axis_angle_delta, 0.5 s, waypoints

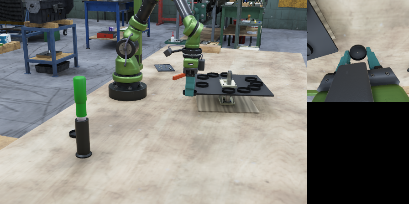R 321 -202 117, 0 0 -100, 14 -99 0, 51. Camera 563 -1418 504, -28 90 -33, 95 30 1

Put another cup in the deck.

position: 4.8 10.7 0.9; rotation: 0.06 0.00 -1.00 5.6; gripper: 4.1
